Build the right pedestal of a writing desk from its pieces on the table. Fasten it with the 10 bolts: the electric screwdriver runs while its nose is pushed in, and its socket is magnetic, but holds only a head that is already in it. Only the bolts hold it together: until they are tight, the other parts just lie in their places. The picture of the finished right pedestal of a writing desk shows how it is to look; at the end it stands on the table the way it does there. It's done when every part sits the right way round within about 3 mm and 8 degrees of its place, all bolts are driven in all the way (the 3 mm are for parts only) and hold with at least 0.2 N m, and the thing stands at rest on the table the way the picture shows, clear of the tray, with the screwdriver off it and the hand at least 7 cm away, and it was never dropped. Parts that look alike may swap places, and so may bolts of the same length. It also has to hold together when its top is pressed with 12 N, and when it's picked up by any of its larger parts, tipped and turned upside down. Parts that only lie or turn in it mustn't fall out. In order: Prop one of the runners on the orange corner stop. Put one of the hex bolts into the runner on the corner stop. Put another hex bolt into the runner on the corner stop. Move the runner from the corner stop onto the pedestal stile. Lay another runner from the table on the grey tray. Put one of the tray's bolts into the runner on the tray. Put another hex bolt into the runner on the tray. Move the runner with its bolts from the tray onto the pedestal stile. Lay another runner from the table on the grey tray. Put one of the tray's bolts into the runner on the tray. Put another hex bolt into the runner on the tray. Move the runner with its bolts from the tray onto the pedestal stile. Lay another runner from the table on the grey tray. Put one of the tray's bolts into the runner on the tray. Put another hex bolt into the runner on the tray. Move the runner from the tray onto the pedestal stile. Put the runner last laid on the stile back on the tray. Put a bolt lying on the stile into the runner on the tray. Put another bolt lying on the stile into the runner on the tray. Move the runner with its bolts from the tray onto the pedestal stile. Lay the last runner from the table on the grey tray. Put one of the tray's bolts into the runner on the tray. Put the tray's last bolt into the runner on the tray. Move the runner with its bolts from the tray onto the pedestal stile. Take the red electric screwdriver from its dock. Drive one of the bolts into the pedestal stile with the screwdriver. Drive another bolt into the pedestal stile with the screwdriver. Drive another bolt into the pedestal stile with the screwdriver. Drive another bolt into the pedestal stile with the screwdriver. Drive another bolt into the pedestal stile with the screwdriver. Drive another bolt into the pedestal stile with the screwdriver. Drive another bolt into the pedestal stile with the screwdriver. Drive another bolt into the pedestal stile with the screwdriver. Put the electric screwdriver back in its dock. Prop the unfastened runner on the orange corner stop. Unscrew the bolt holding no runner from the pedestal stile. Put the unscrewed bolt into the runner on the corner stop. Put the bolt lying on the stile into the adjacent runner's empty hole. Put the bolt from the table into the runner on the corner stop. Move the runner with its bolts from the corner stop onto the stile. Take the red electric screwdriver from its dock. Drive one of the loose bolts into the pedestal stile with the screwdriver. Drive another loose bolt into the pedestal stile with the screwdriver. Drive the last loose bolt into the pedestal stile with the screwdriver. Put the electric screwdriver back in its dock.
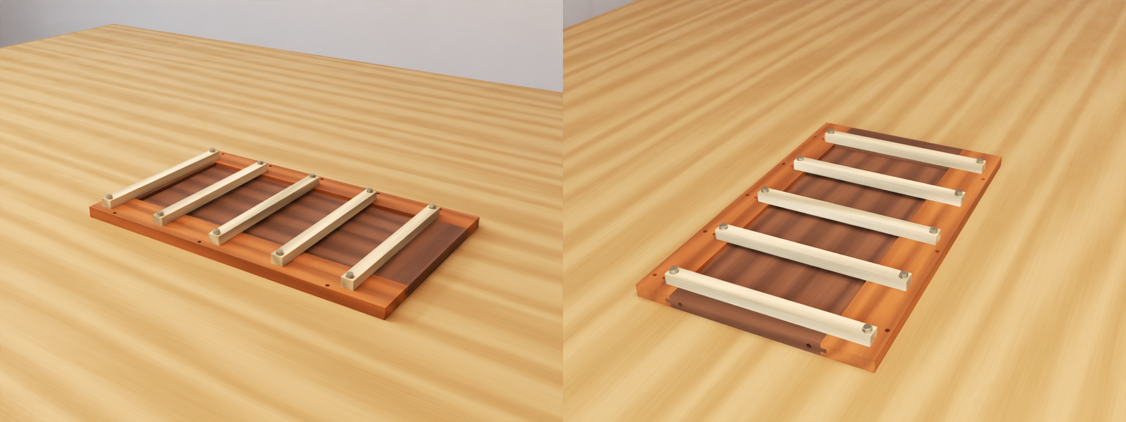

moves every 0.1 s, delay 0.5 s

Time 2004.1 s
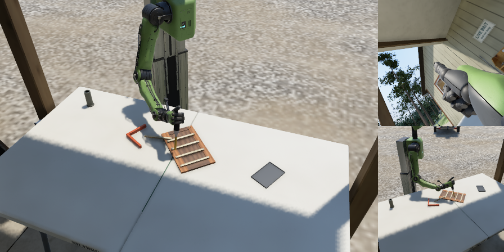C540 R501735553596485477473459413000t565595580i523535562m505531558r489529555e431736647

R497513494506502500500
R500511498502502501500
R501507500
hold
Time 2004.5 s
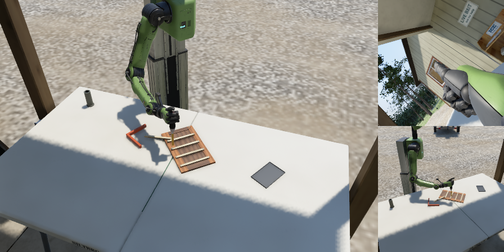C540 R496734550596486478475483405000t565595580i523535562m505531558r489529555e424734647

hold
hold
hold
hold
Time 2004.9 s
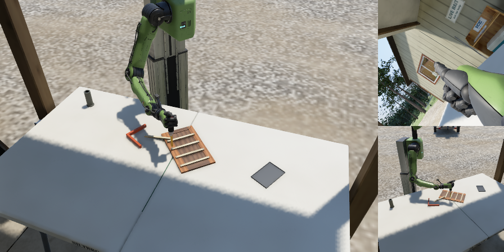C540 R495739547596487474473491404000t565595580i523535562m505531558r489529555e425734647

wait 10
R499501501500500500500
R499503501
R499503500
R500502500
hold
R500500500
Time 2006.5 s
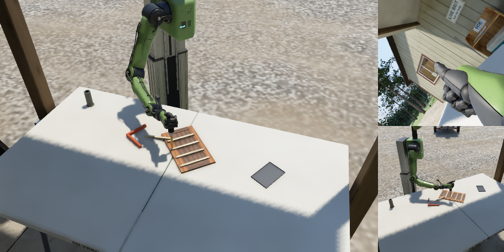C540 R495739547596487474472490404000t565595580i523535562m505531558r489529555e426734647

R500501500
hold
R500501501
R499501500
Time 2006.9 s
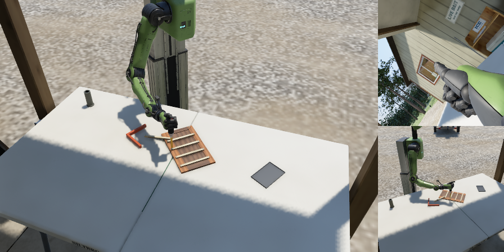C540 R495741547596487473472490404000t565595580i523535562m505531558r489529555e426735647

hold
hold
R500501500500500500500
hold
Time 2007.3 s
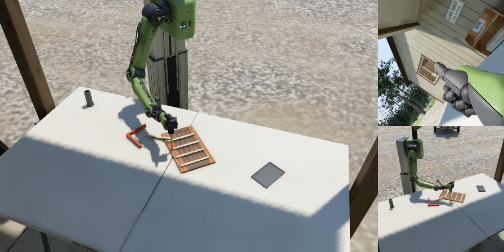C540 R495741547595487473472490405000t565595580i523535562m505531558r489529555e427735647

hold
hold
hold
hold
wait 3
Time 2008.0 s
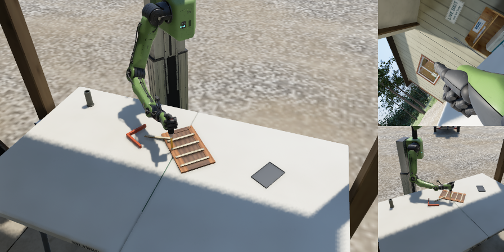C540 R495741547596487473472490405000t565595580i523535562m505531558r489529555e426735647

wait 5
R501503500
R501505499500501501500
R501506499
R501506500
R500506499
R499507499
R499506499
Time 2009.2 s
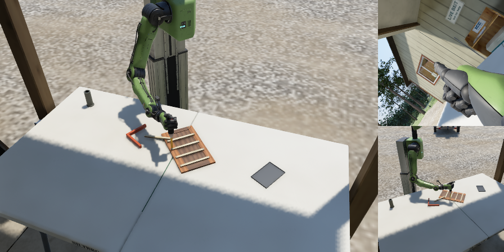C540 R495742547595488473472490405000t565595580i523535562m505531558r489529555e427735647

R500506499
R500507499
R499507499
R499507498501500499500
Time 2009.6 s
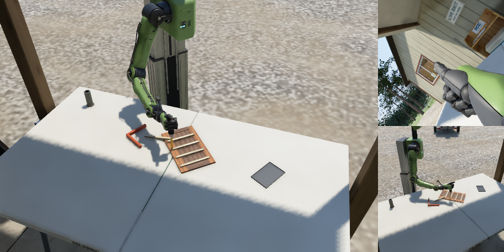C540 R495743547595488472471489405000t565595580i523535562m505531558r489529555e427735647

R499508498
hold
hold
hold
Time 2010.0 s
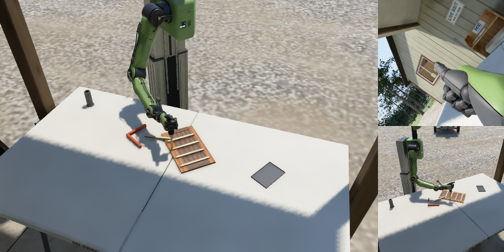C540 R495743548595488472471489405000t565595580i523535562m505531558r489529555e428735647

hold
hold
R500508498
hold
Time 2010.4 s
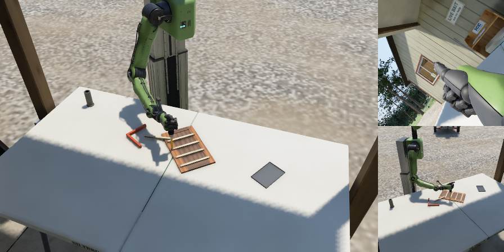C540 R495743548595489472471489405000t565595580i523535561m505531558r489529555e428735647

hold
hold
hold
hold
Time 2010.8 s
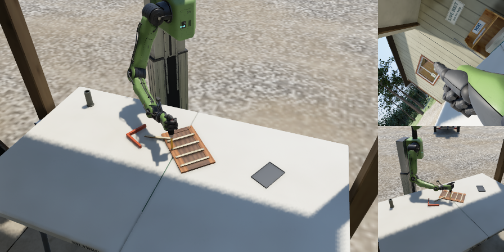C540 R495743548595489472471489405000t565595580i523535561m505531558r489529555e428735647

hold
hold
hold
R499508498
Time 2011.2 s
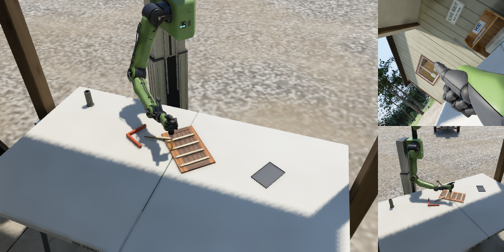C540 R495744548595489472471489405000t565595580i523535561m505531558r489529555e428735647

hold
hold
R499508497
hold
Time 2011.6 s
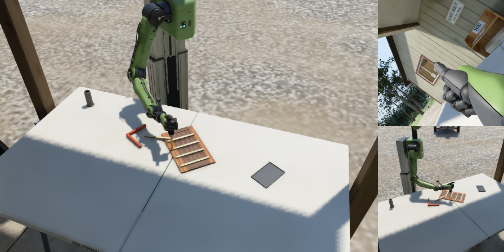C540 R495744548595489472471489405000t565595580i523535561m505531558r489529555e428735647

hold
R499508498
hold
hold
